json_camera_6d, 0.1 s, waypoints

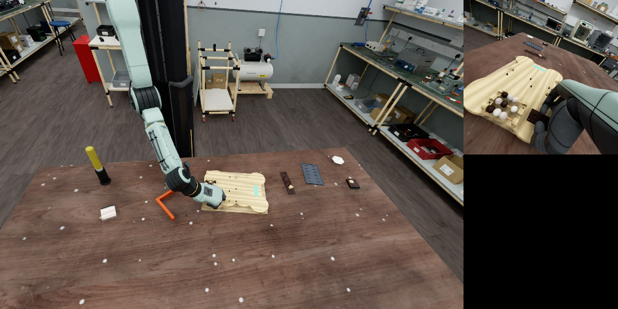R -93 212 957, -11 55 83, 99 10 6, 9, tips 23 36 128, 24 74 130, 8 54 76, -14 52 68. Base. Camera 1592, 9 -73 -68
{"arm": {"position": [-0.093, 0.212, 0.957], "rotation": [0.052, -0.828, 0.558, 0.993, 0.103, 0.060], "gripper": 0.009, "thumb": [0.023, 0.036, 0.128], "index": [0.024, 0.074, 0.130], "middle": [0.008, 0.054, 0.076], "ring": [-0.014, 0.052, 0.068]}, "base": [0.000, 0.000, 0.000]}

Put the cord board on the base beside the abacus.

{"arm": {"position": [-0.093, 0.214, 0.958], "rotation": [0.048, -0.829, 0.556, 0.993, 0.100, 0.065], "gripper": 0.000, "thumb": [0.023, 0.040, 0.127], "index": [0.025, 0.070, 0.129], "middle": [0.008, 0.053, 0.076], "ring": [-0.014, 0.052, 0.068]}, "base": [0.000, 0.000, 0.000]}
